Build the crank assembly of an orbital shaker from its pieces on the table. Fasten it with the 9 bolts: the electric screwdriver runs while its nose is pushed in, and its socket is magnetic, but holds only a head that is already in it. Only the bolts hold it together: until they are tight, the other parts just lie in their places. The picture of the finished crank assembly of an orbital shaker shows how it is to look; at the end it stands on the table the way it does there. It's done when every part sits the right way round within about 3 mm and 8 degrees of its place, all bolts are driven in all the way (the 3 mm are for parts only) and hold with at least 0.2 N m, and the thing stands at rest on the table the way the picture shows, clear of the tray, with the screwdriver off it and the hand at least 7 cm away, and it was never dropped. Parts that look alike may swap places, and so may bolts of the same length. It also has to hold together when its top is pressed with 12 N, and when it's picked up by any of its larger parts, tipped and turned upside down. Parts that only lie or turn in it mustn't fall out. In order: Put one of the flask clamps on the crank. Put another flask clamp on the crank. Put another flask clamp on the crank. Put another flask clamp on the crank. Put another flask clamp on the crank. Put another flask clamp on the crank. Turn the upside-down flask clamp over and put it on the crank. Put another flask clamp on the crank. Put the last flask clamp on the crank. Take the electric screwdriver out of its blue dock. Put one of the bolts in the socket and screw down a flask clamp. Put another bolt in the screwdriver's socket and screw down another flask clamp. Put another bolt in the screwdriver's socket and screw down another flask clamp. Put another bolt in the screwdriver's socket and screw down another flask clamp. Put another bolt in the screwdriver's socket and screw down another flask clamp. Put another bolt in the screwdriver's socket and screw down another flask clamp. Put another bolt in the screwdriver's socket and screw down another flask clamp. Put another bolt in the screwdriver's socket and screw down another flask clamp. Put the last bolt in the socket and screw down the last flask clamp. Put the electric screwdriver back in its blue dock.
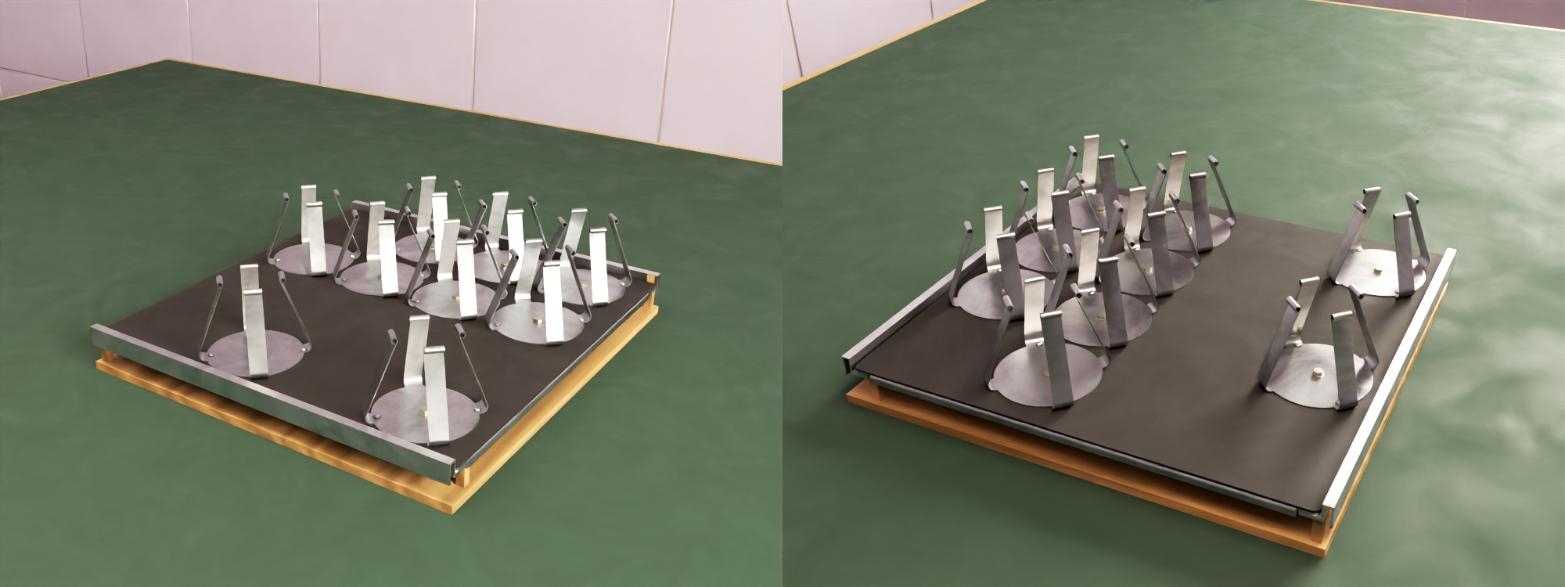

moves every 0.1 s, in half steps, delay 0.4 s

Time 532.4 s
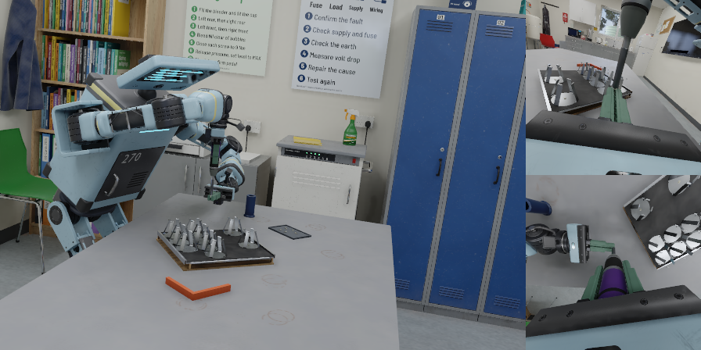C512 R471605768500600500511500401033e436556699 L470639767476499403403500524002e477611891

R500500502500442498500
R500500502500434498500
R500500502500430500500
R500500500500428500500
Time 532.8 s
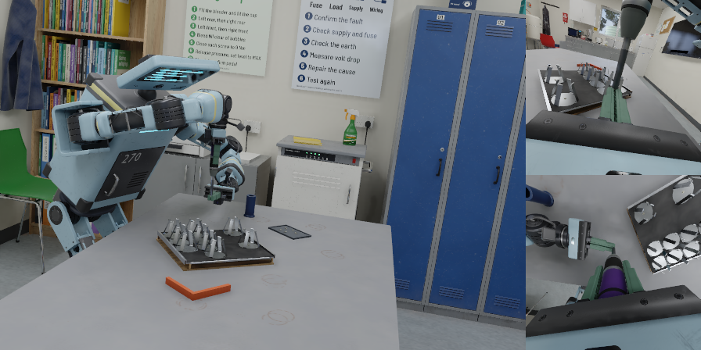C512 R471606767500600501521501402033e436557699 L470639767476499403403500524002e477611891

R500502500500430498500
R498500500500430498500
R498500500500438500500
R500500500500450500500
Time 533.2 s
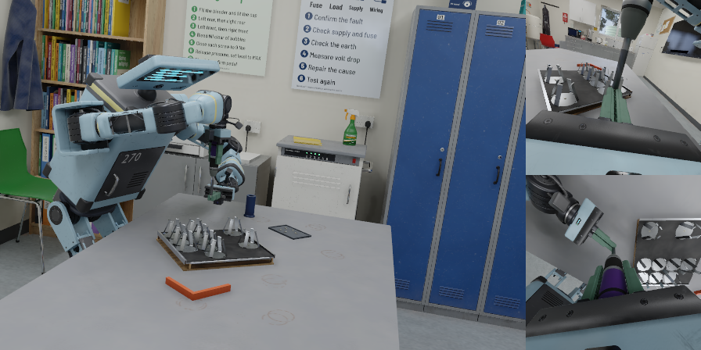C512 R471606768500600500568500427033e437560699 L470639767476499403403500524002e477611891

R500500500500468500500
hold
hold
R500500500500500498500
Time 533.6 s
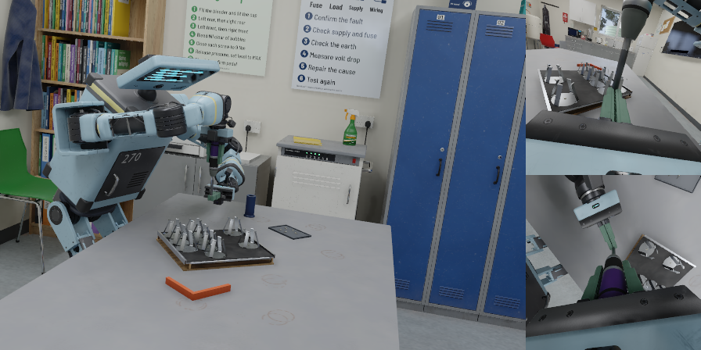C512 R470606768500600501594500467033e437562699 L470639767476499403403500524001e477611891

hold
hold
hold
L500500500500500500514
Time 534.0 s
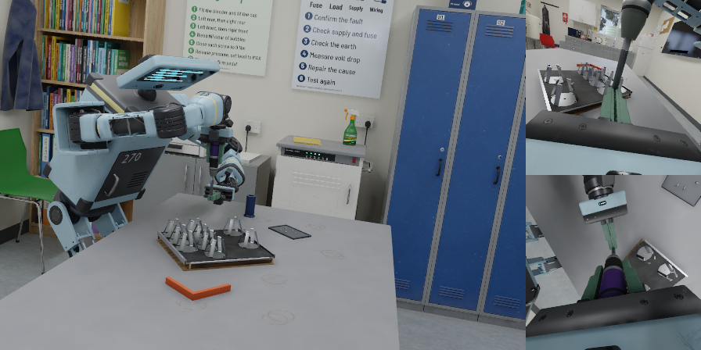C512 R470606768500600501597500476033e438563699 L470639767476499403403500524002e477611891

L500500500500500500507
hold
hold
R500496500
R500494500
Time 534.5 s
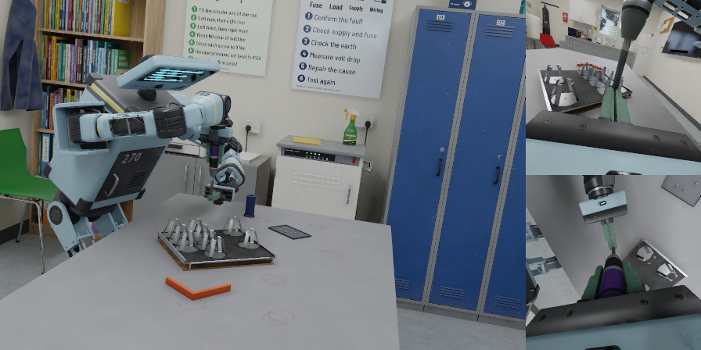C512 R470606768501600501597500476033e438563698 L470639767476499403403500524009e477611891

R500490502
R498484500
R498480500
R498482500
R500488500
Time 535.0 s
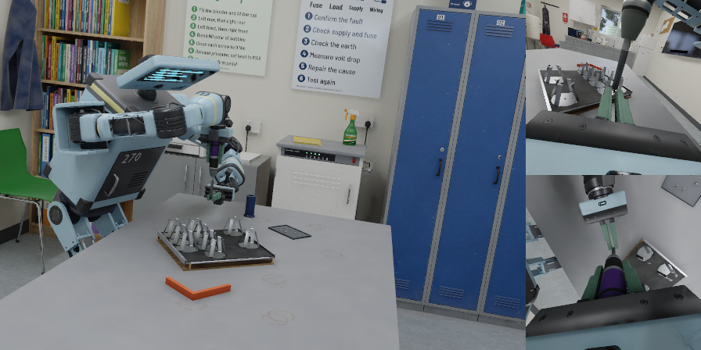C512 R470606768501600501597500476033e438563698 L470639767476499403403500524007e477611891

R500492500
hold
hold
hold
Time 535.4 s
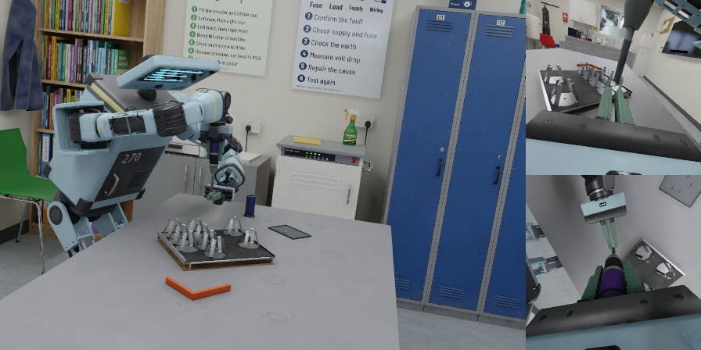C512 R470602768501600501597499476033e437561699 L470639767476499403403500524007e477611891

hold
hold
hold
hold
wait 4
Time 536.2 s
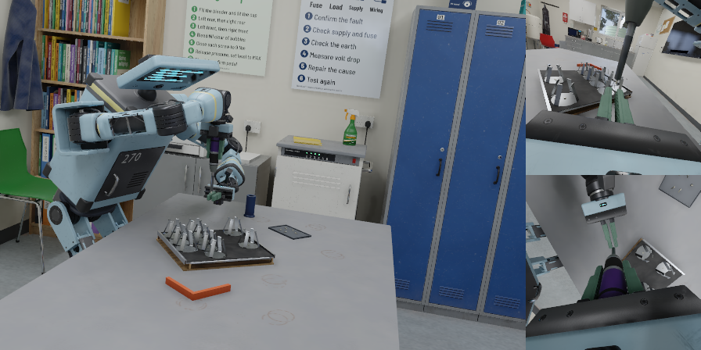C512 R470602768501600501597499476033e437561699 L470639767476499403403500524007e477611891

hold
hold
hold
hold
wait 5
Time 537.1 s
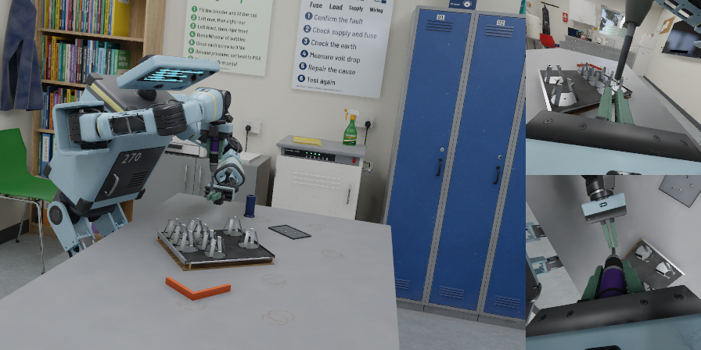C512 R470602768501600501597499476033e437561699 L470639767476499403403500524007e477611891

hold
hold
hold
hold
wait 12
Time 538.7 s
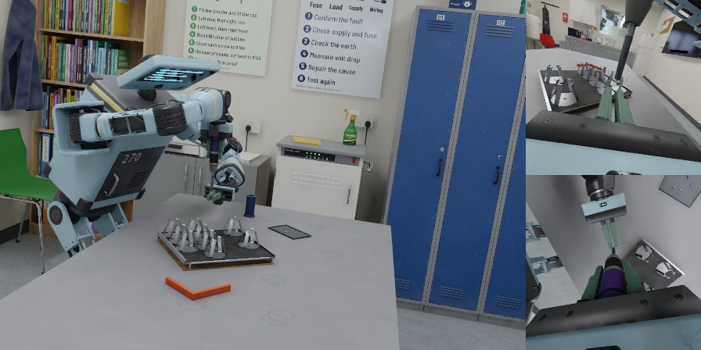C512 R470602768501600501597499476033e437561699 L470639767476499403403500524007e477611891

hold
hold
hold
hold
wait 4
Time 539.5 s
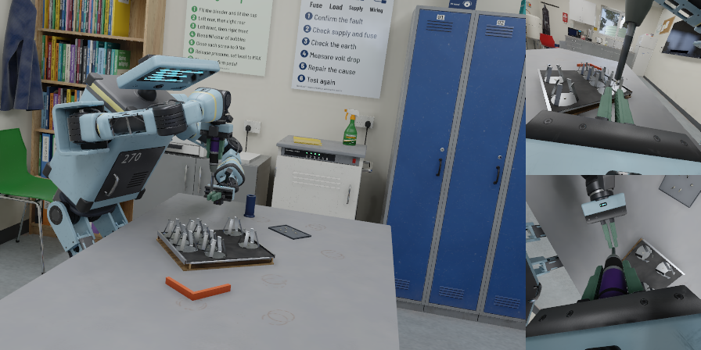C512 R470602768501600501597499476033e437561699 L470639767476499403403500524007e477611891

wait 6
R501500492500502500500 L500500504
R500502482500508500500 L503498510
R500504464500516500500 L508500517500500498500
R499504443500524500500 L515500524503500494500
R497508425500532502500e471500438 L529506526508502485500
R494514411500538502500 L544510523515502474500e511460509
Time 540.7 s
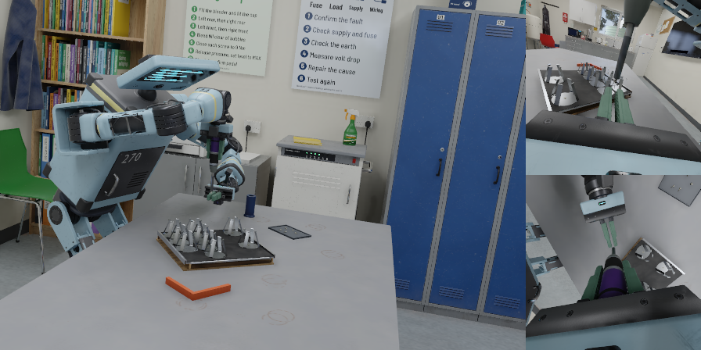C512 R470602767501600501597499475033e437561698 L470639767476499403403500524007e477611891

R495514403500540500500e456506426 L557516515520504464500
R495514401500542500500 L564522505525506457500e529462489
R501502403498542498500e451498438 L575514499526510451500
R499518403500542502500 L573524498530512451500e537458472
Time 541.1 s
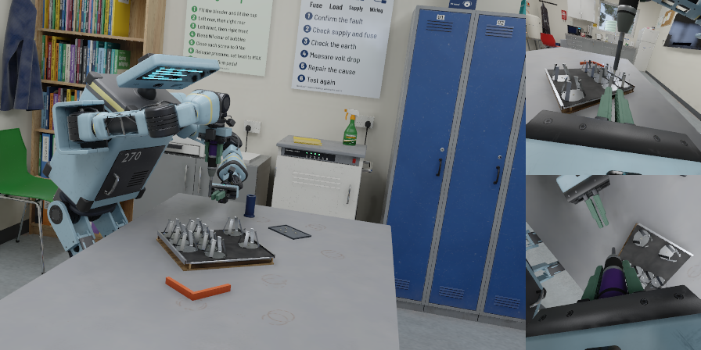C512 R470603756501600501591500460033e433562689 L474640772476503403403505524007e477606894

R501506407500540500500e450500448 L579514499528516449500
R494520411500540502500 L572528502532518453500e539460462
R499510423498534498500e456502461 L577514499530522453500
R495532437500528502500 L572526504531524457500
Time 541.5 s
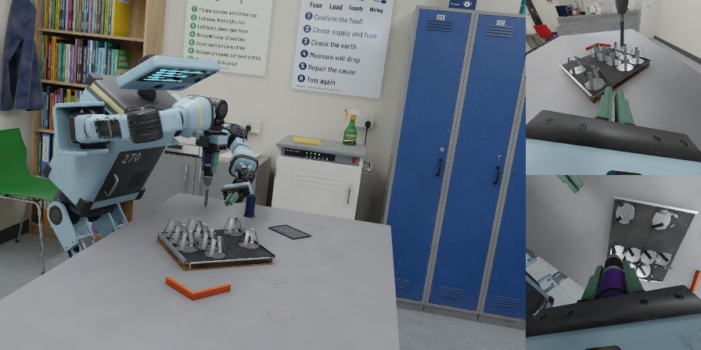C512 R469606732501600500572499431033e423565674 L489644773476530408412533533007e482597892

R501526458500518498500 L578508501529528457500
R499546478500510502500 L574520503533530460500
R501546492 L576516503533532462500
R500544496 L576516507532534464500
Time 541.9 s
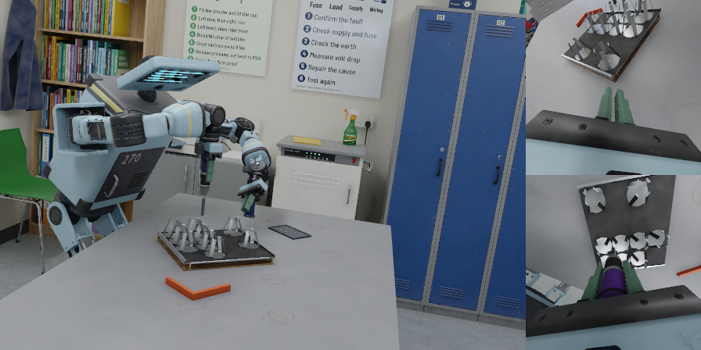C512 R469611714501600500551500414033e413568663 L505649773479558421433551554007e490588884

R498538496 L576514507532534465500e526476431
R500530498e498512498 L576514503532536467500
R500520500 L578514503533538472500
R502508500 L580512503533540476500
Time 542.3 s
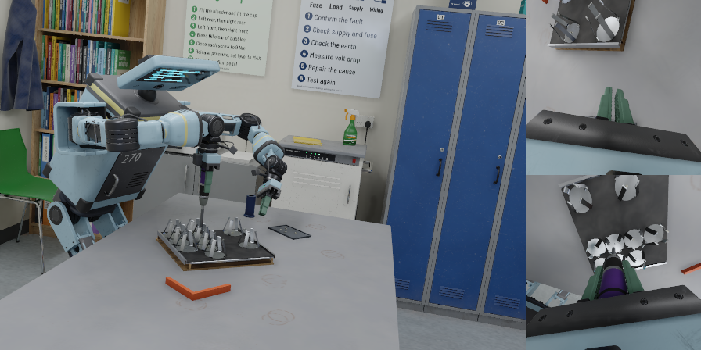C512 R469620709500600500544500410033e410572660 L522653774484579441464551578007e497581872

R500508500500500500500 L576520507535542478500
L576514507537542480500
L566516506534538484500
L554522502527534489500
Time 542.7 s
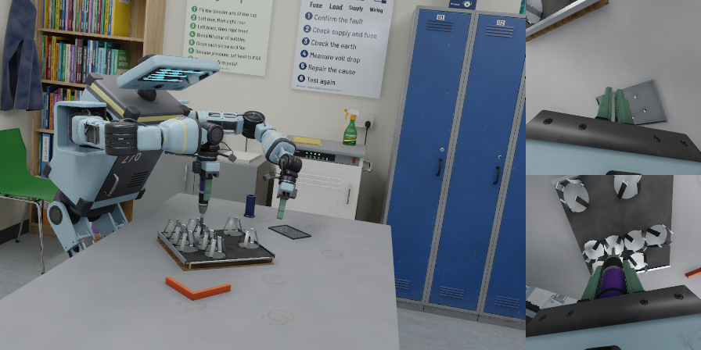C512 R469626709501600500545500410033e409575660 L539655775490593466499534594007e502576855

L540528501521526492500
L522530499513514495500
L510526499506506497500
L504520500
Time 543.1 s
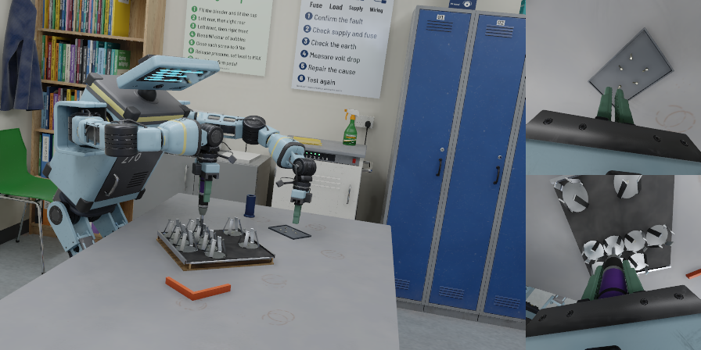C512 R469627709501600500545500410033e409575660 L555659777496600492530509595007e504579834

L500514500
hold
hold
hold
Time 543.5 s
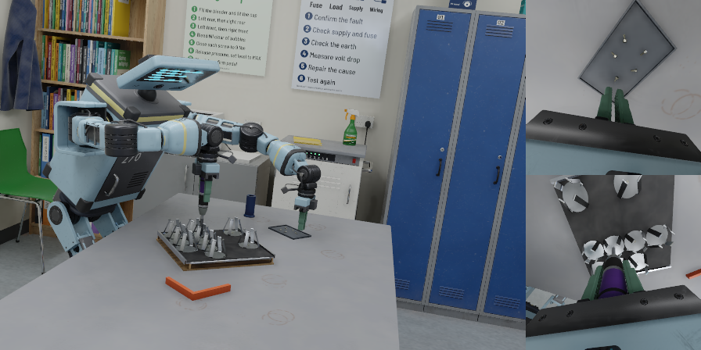C512 R469627709501600500545500410033e409575660 L559663776499600500539500592007e502586822

hold
hold
hold
hold
hold
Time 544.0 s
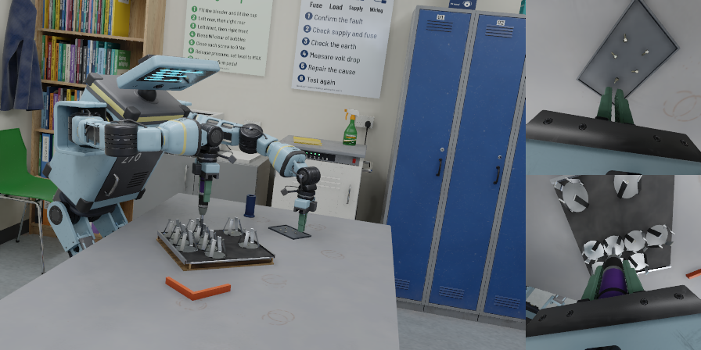C512 R469627709501600500545500410033e409575660 L559665776499600500539500592007e502587821

hold
hold
hold
hold
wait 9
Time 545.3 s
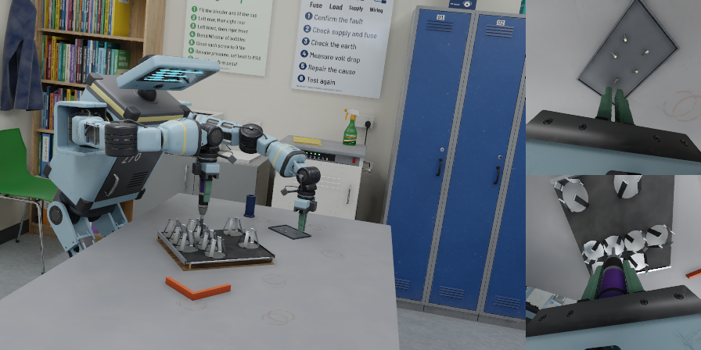C512 R469627709501600500545500410033e409575660 L559665776499600500539500592007e502587821

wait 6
R500500500 L500500500500502500500
R502504500 L498502502
R502506500 L496506502500502500500
R500508498 L495510505500502500500
R500508498 L493512505
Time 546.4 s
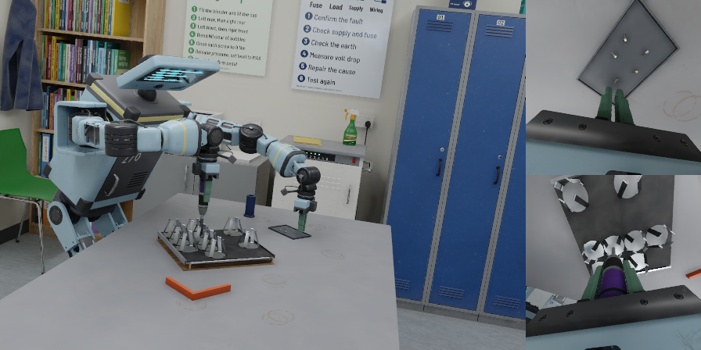C512 R469627709501600500545500410033e409575660 L559665776499600500539500592007e502587821

R502506500 L494512503500502500500
R502504502 L496510500
L496510500
R498500500 L498508500
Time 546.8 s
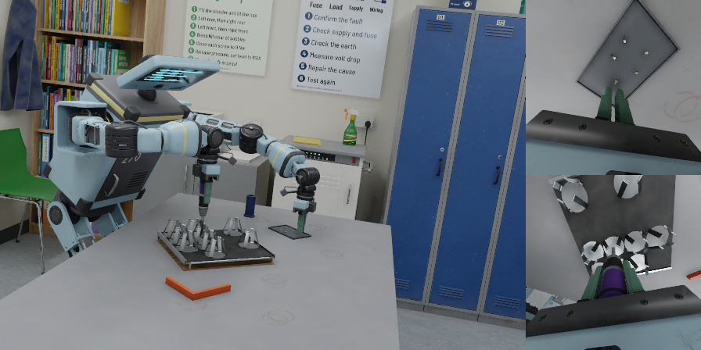C512 R469628709501600500545500410033e409576660 L559666777499600500541500591007e502587822

R498498498 L500506500
hold
R502500498
R504500500
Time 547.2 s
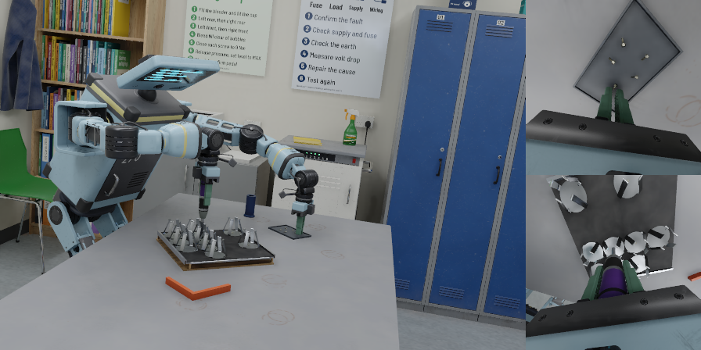C512 R469630709501600500545500410033e410577660 L558669777499600500542500591007e502588823

R504502504
R502502504
R498502502
R496500500
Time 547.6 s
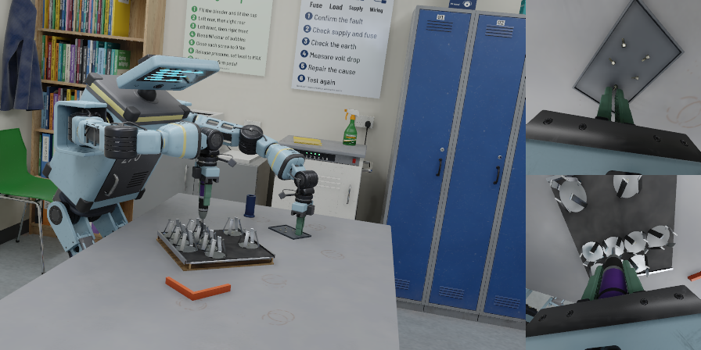C512 R469630709501600500545500410033e409577659 L558669777499600500542500591007e502588823

R496500498
R500500496
R504500496
hold
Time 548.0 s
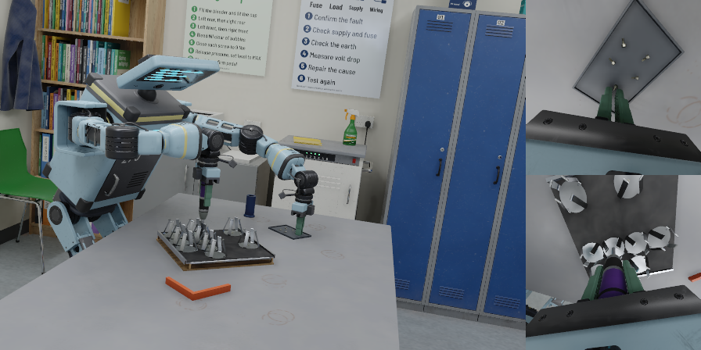C512 R469631709501600500545500410033e410577660 L558669777499600500542500591007e502588823

R504500502
R502500504
R498500502
hold
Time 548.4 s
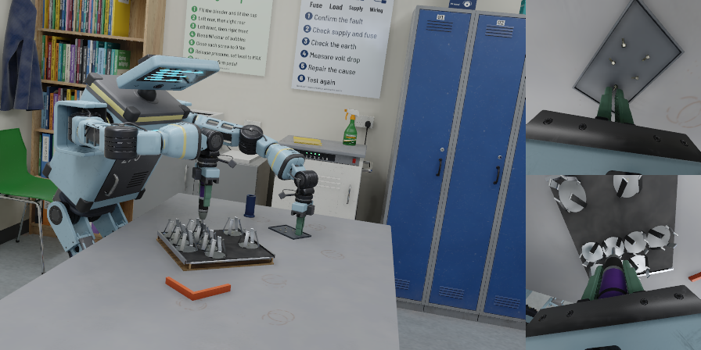C512 R469631709501600501544500410033e409577660 L558669777499600500542500591007e502588823

R498500498
hold
R500500498
R502500498
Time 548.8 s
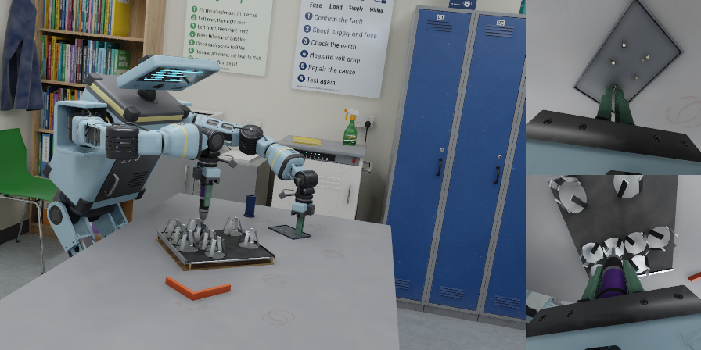C512 R469631709501600500545500410033e410577660 L558669777499600500542500591007e502588823

hold
hold
R500502500
hold
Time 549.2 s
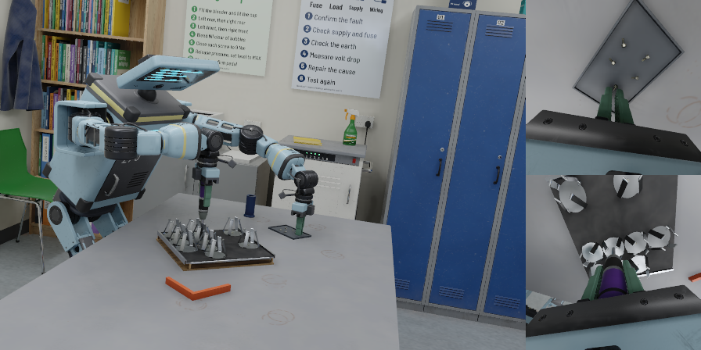C512 R469631709501600501545500410033e409578659 L558669777499600500542500591007e502588823

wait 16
L500504500500500500493
hold
hold
hold
L500502500
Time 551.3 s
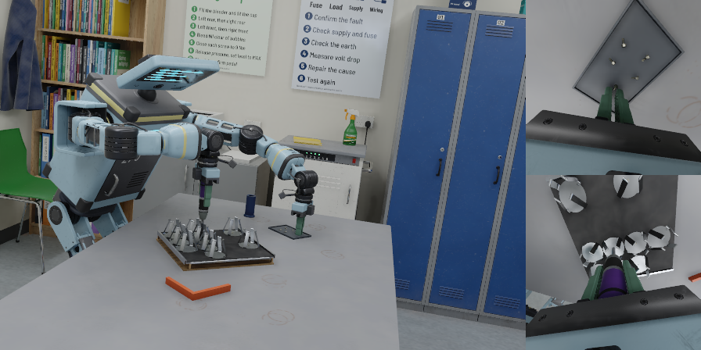C512 R469631709501600501545500410033e410578660 L558669777499600500542500591007e502588823

L500496500
R502502500 L498490500
R502504500 L496478500
R502508500 L492470499496496502500
R500510500 L480466498489488505500
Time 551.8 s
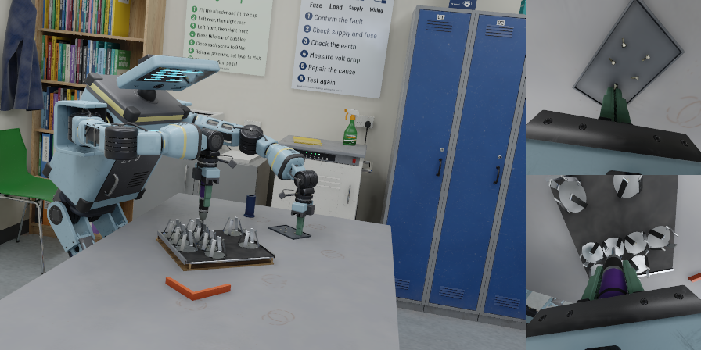C512 R469631709501600501545500410033e410578660 L558669777499600500542500591002e502588823

R500510500 L466470498483480506500
R502510502 L448476498475470511500
L434482496468462514500e501474595
R500508502 L426486497465458520500
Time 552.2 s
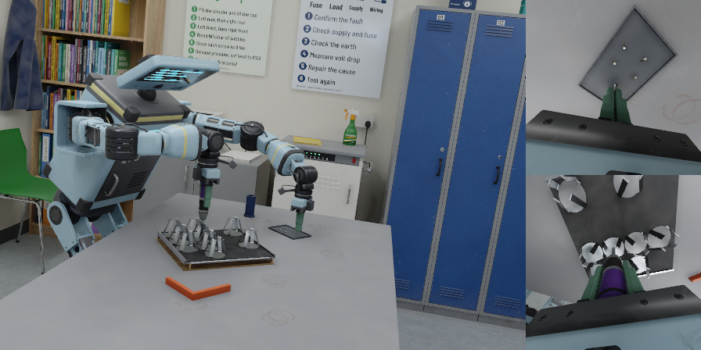C512 R470631709500600500545500410033e410578660 L556664777499600498540502592002e503585826

L424486497463458524500
R498508500 L422484497463458526500
R496510502 L420482495465458528500
R496510500 L420480495466460532500e477508580
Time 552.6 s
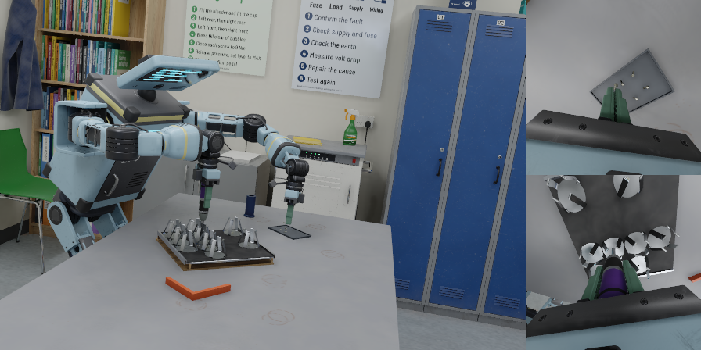C512 R470632709500600500545500410033e410578660 L544659776494597478516522596002e504578842

Re498500498 L420478495466462534500
L422478495468464536500
R498510500 L424478493467466538500
R498512498 L420482495469470543500
